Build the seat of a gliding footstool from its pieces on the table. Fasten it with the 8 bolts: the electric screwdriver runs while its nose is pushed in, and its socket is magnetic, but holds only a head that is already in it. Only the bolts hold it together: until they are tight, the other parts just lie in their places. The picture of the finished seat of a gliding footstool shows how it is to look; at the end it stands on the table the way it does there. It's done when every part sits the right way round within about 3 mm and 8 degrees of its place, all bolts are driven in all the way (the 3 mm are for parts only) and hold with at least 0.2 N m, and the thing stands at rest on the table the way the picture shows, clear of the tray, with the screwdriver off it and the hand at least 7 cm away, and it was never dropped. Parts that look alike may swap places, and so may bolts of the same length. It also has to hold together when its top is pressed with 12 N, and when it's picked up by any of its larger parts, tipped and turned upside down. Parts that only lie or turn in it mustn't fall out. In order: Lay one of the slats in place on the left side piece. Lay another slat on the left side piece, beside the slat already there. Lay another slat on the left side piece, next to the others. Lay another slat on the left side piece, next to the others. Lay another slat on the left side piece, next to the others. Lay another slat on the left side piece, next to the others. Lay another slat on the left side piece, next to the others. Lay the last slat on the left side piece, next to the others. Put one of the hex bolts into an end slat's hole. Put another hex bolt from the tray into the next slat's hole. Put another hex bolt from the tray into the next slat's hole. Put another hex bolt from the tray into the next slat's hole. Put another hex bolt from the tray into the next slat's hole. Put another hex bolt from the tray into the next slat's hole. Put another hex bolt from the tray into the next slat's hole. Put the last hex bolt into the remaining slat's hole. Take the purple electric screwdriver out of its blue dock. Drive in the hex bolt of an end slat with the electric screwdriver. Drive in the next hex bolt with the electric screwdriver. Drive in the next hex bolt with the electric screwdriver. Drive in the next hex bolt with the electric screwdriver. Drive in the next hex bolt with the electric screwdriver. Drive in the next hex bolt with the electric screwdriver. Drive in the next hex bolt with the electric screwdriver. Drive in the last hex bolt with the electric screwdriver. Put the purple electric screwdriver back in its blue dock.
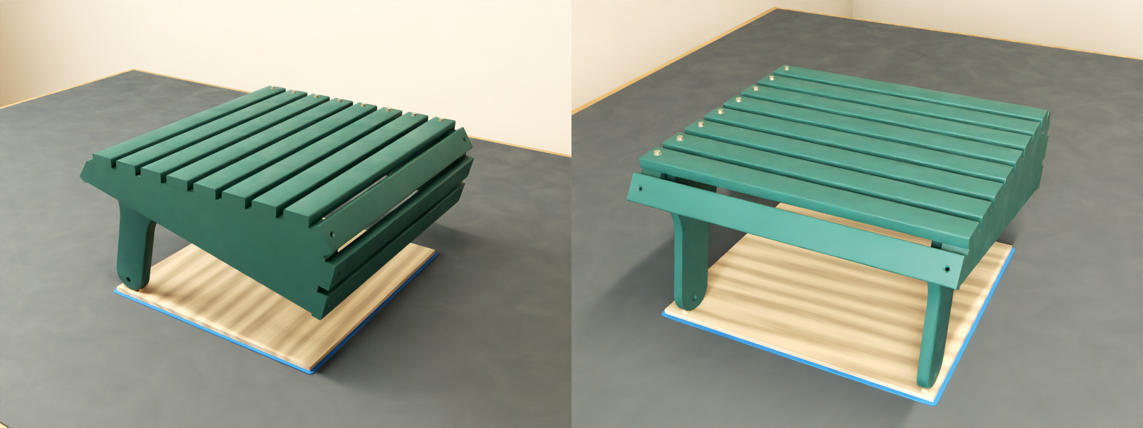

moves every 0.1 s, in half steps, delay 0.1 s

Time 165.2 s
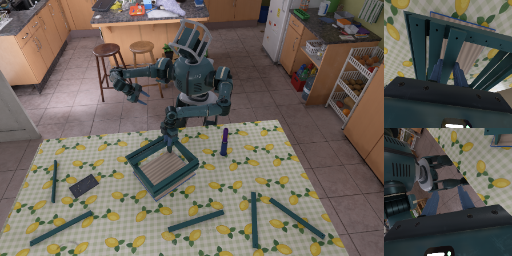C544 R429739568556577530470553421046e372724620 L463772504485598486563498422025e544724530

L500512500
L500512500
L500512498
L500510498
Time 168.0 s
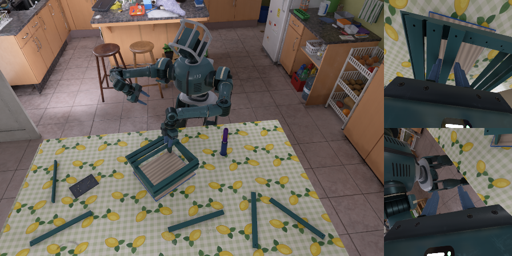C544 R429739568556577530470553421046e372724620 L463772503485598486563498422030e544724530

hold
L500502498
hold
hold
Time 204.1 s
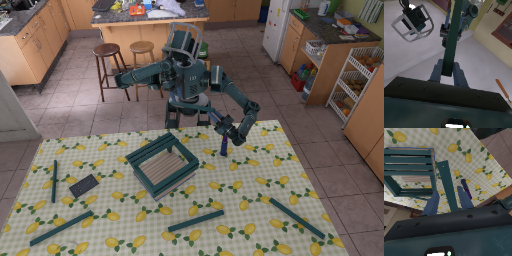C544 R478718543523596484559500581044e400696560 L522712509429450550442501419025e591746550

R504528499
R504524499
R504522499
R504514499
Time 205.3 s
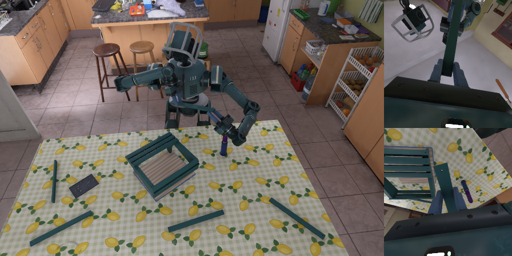C544 R479726542524596484558499581026e399701558 L522712509429450550441501419025e591746550

hold
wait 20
L500500500500500500521
hold
hold
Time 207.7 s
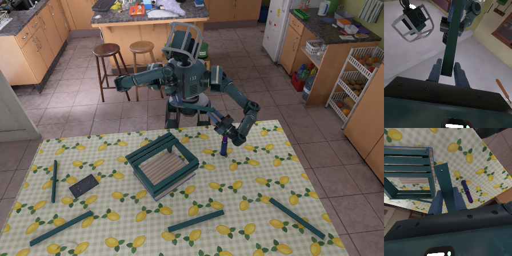C544 R479726542523596484558500581025e399700558 L522712509430450550441501419034e591746550

hold
hold
hold
R498490501 L505504497
R493476503 L512510491
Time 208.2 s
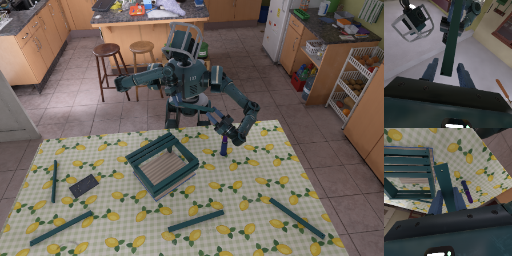C544 R479726542523596484558500581025e400700558 L522712509430450550441501419046e591746550

R491482496504512499500 L522516483
R492506482511530496500 L530522476
R494532464515546495500 L530522476
R493546451517558496500e499512494 L522518483
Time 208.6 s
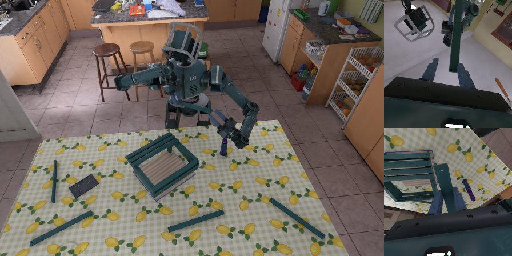C544 R478723541522596485567496575025e399700558 L527715505430450550441501419046e590747549

R492552445517564496500 L514510491
R489556442517564498500
R489558442516564500500
R490558444516566502500
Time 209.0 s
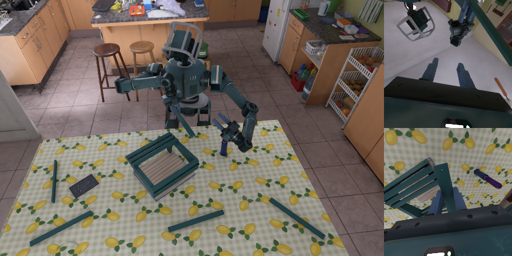C544 R477734529519598489593486535025e400703556 L530718503430450550441501419046e588747548

R492556447514566503500
R489554448511566505500
R487554450511566507500e521510490
R483556449509566506500
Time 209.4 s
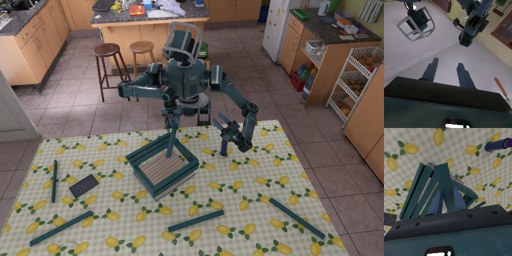C544 R476747517512599493598487484025e404708553 L530718503430450550441501419046e588747548

R485554449506564508500
R487552450506564510500
R490550455504556509500
R494546464503542507500
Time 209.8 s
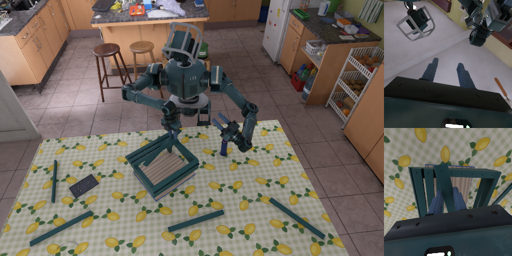C544 R473759505503600497578495438025e410711550 L530718503430450550441501419046e588747548

R497542477501524504500
R500538490500510502500
R501528496
R500512500
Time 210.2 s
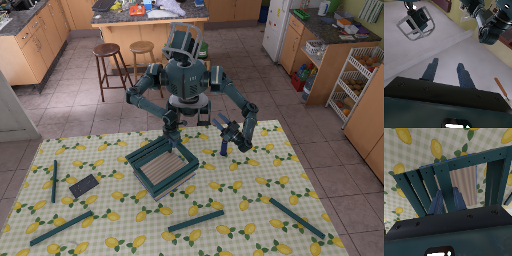C544 R473769499499600498563499423025e414716548 L530718503430450550441501419046e588747548

hold
hold
R500498500500500502500
hold
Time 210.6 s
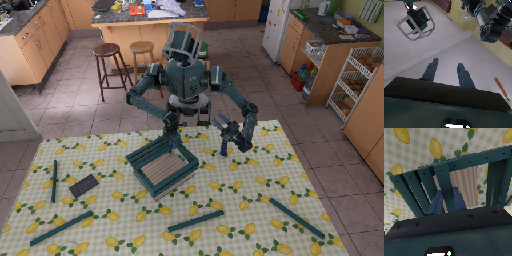C544 R472771499499600498563499423025e414716548 L530718503430450550441501419046e588747548

hold
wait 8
R500502500
R500506502
R500510502
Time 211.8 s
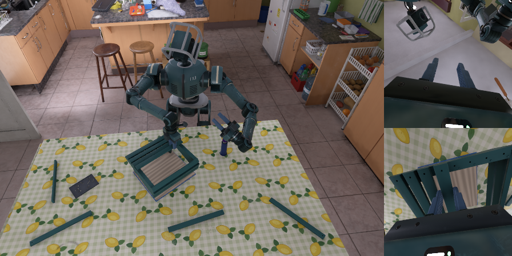C544 R473771499499600498563499423025e414716548 L530718503430450550441501419046e588747548

R498512501
R498512500
R498512500
R500512500
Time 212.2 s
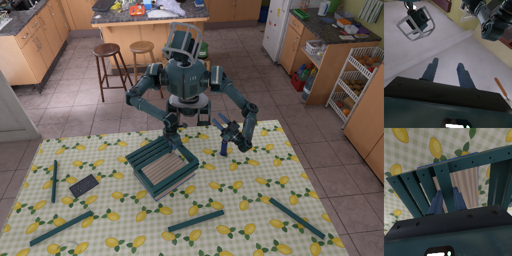C544 R472773500499600498563499423025e413717548 L530718503430450550441501419046e588747548

R500512500
R500510500
R500500500
hold
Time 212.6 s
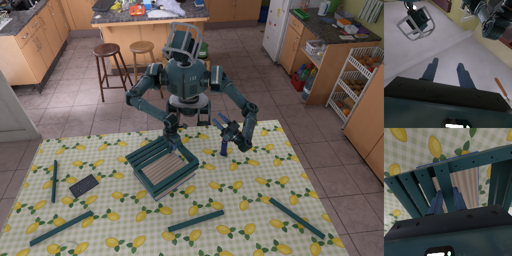C544 R472774500498600497563499422025e413718548 L530718503430450550441501419046e588747548

hold
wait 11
R502500500500500498514
R502500500500500498505
R500500500
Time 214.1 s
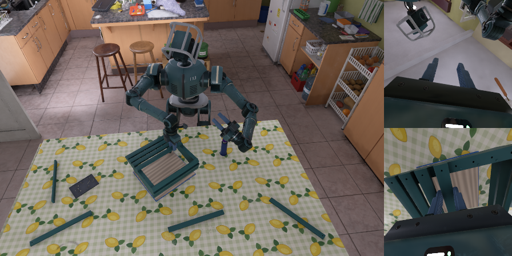C544 R472774500498600497563499423029e413718548 L530718503430450550441501419046e588747548

hold
R500494500
R500480502
R500472502
